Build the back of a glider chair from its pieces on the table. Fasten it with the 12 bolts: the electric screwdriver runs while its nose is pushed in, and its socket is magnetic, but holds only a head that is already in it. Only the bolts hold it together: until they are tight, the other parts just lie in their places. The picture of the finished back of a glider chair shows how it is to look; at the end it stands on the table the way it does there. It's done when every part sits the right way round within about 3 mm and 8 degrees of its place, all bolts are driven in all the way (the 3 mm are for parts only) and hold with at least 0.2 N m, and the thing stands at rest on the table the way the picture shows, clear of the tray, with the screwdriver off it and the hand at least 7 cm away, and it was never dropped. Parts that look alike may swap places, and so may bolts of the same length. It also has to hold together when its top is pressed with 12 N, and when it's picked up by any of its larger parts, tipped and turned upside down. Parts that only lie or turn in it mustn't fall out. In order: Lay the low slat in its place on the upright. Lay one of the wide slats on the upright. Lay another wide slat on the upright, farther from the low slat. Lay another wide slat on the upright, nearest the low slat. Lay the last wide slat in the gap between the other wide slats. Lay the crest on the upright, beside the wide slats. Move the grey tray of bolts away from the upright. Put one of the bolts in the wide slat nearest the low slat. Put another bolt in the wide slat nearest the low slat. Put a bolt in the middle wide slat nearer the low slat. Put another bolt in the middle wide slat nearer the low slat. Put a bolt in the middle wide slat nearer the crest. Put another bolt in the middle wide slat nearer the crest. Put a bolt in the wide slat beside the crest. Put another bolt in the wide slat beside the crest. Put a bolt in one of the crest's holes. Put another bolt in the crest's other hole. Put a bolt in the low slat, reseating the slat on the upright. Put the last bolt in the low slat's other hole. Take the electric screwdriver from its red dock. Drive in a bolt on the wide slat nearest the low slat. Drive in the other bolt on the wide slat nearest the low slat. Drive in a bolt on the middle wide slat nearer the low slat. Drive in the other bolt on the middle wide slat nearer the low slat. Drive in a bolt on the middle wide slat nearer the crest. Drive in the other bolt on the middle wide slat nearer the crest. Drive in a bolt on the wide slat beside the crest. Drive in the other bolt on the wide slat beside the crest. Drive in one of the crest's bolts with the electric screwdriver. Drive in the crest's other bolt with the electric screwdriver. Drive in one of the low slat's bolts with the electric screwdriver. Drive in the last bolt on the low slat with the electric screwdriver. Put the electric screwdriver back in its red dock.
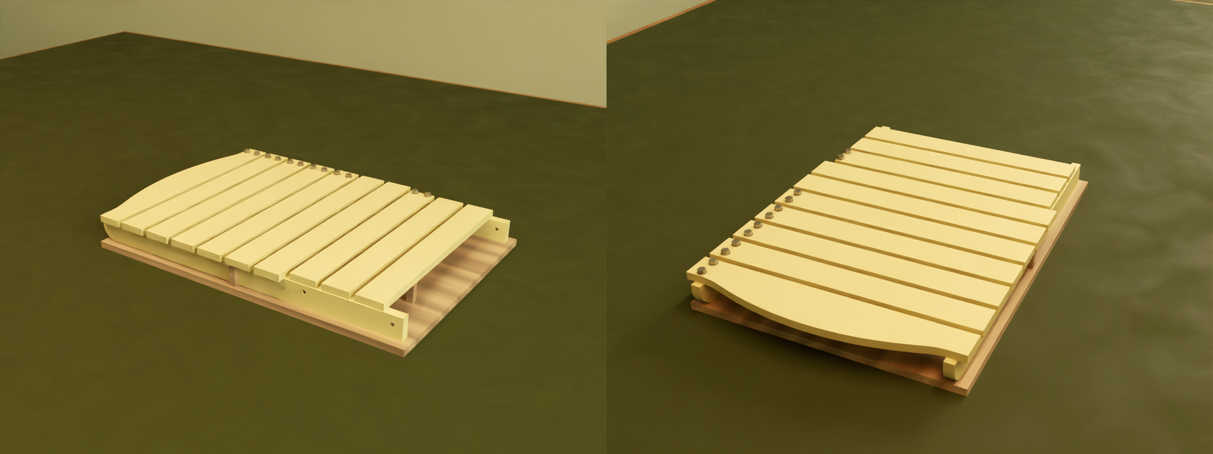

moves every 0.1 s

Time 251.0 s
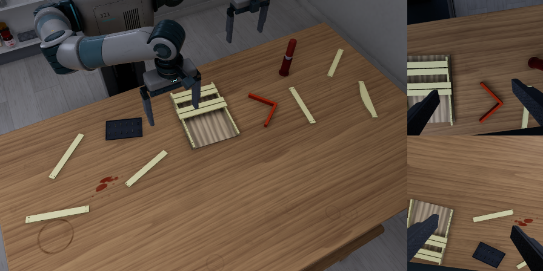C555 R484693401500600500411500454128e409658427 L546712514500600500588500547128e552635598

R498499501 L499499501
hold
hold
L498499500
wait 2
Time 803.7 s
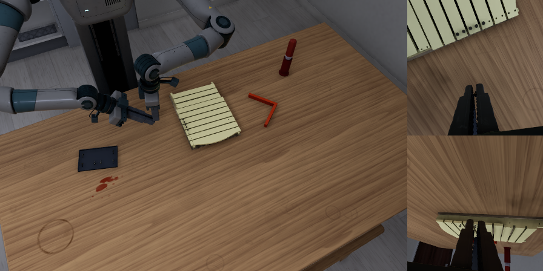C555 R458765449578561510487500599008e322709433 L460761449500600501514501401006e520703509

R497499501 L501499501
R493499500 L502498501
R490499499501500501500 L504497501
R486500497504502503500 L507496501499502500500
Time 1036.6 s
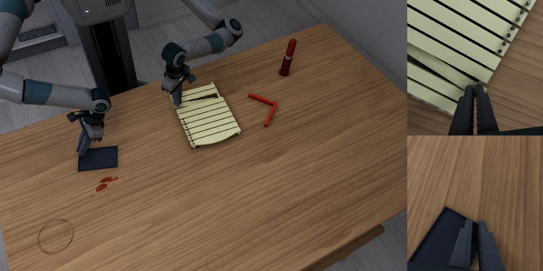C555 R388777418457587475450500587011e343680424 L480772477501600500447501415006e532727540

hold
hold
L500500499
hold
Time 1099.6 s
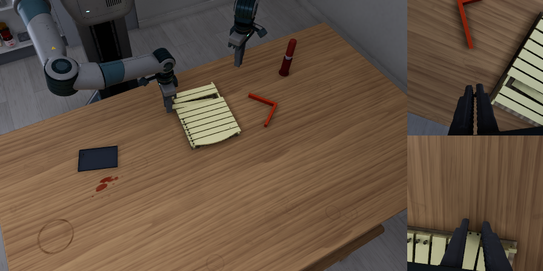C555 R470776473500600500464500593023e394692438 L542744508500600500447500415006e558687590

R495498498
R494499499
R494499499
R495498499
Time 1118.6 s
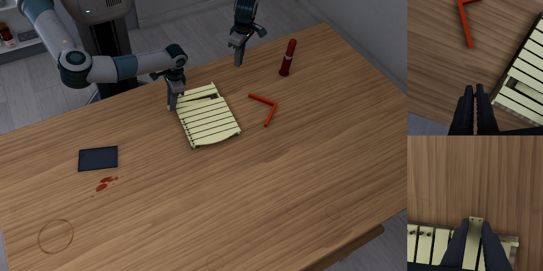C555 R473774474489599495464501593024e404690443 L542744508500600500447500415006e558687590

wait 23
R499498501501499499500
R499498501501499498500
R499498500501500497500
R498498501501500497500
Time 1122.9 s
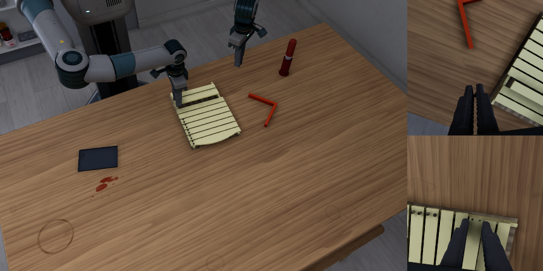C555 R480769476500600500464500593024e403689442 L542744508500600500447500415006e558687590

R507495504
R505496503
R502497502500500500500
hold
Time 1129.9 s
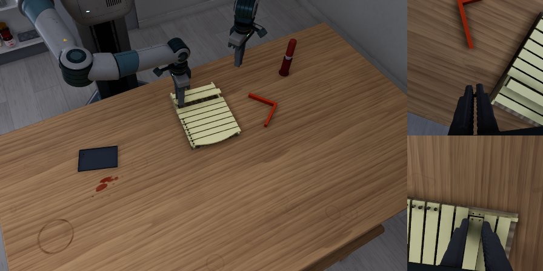C555 R482769477499600499464501593024e406688444 L542744508500600500447500415006e558687590

R499509501
R499510501
R499509501
R499508500
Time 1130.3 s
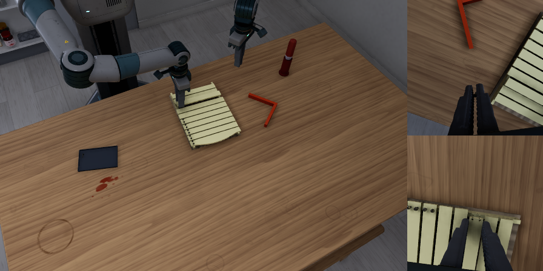C555 R482772478499600499464501593024e406690445 L542744508500600500447500415006e558687590

R498505500
R498503500
hold
hold
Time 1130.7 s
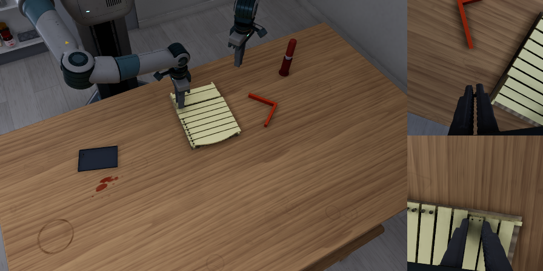C555 R482774477499600499464501593024e406692445 L542744508500600500447500415006e558687590

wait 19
R499499500500500500509
hold
R499500500
R499501501
R499502501
hold
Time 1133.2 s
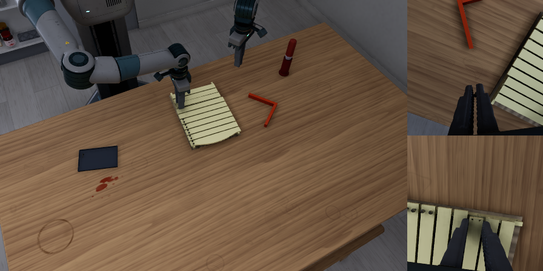C555 R482774477499600499464501593024e406692445 L542744508500600500447500415006e558687590

R499501500
hold
hold
hold
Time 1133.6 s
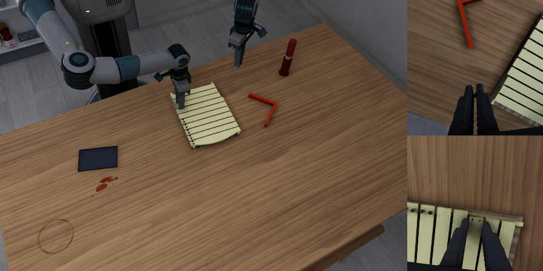C555 R482775477499600499464500593024e406692445 L542744508500600500447500415006e558687590

hold
hold
hold
hold
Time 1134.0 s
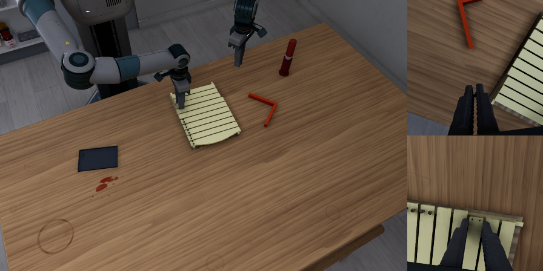C555 R482775477499600499464500593024e406692445 L542744508500600500447500415006e558687590

hold
hold
hold
hold
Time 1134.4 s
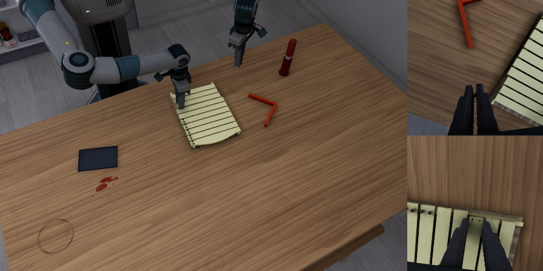C555 R482775477499600499464500593024e406692445 L542744508500600500447500415006e558687590

hold
hold
hold
hold
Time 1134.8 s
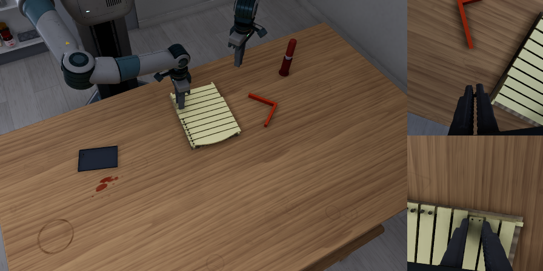C555 R482775477499600499464500593024e406692445 L542744508500600500447500415006e558687590

hold
R498499500500500501500
hold
hold
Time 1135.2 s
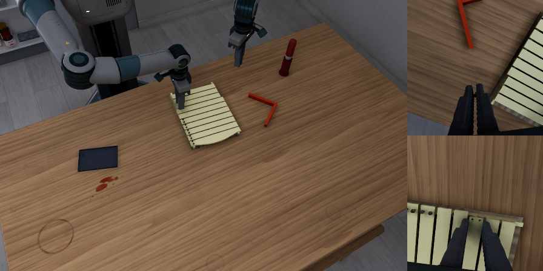C555 R482775477499600499464500593024e406692445 L542744508500600500447500415006e558687590

hold
hold
hold
hold
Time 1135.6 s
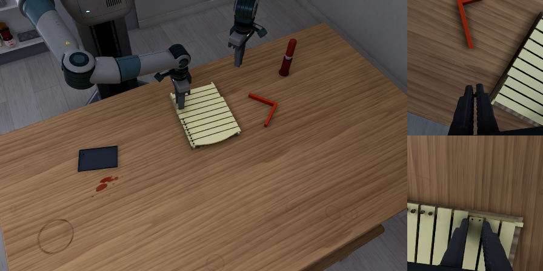C555 R482775477498600499464500593024e406692445 L542744508500600500447500415006e558687590

hold
hold
hold
hold
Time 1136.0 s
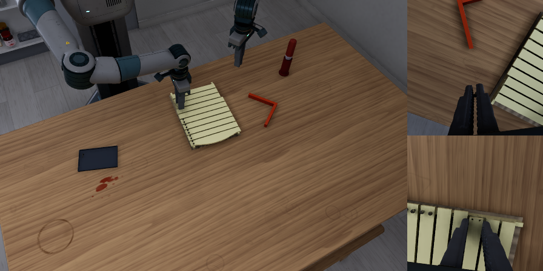C555 R482775477498600499464500593024e406692445 L542744508500600500447500415006e558687590

hold
hold
hold
hold
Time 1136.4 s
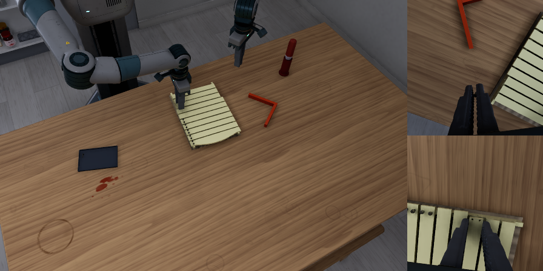C555 R482775477498600499464500593024e406692445 L542744508500600500447500415006e558687590

hold
hold
R499499501500500500515
R499499501500500500506
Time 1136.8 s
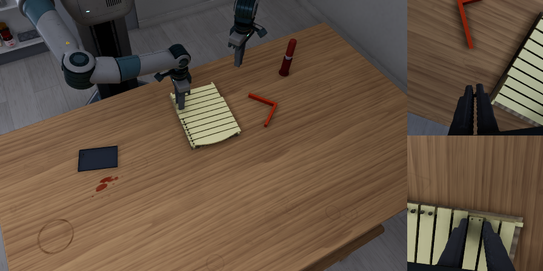C555 R482775477498600499464500593039e406692445 L542744508500600500447500415006e558687590

R499500501500500500497
hold
R499499500500500500497
hold
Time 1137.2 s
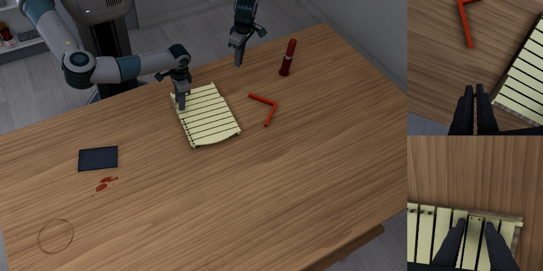C555 R482775477498600499464500593033e406692445 L542744508500600500447500415006e558687590

R498499500500500500497
hold
hold
hold
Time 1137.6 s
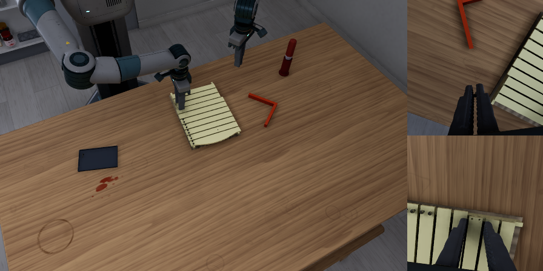C555 R482775477498600499464500593030e406692445 L542744508500600500447500415006e558687590

hold
hold
hold
hold
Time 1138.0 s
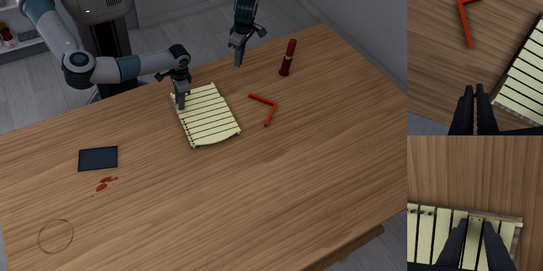C555 R482775477498600499464500593030e406692445 L542744508500600500447500415006e558687590

hold
hold
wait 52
R499498501
R499496501
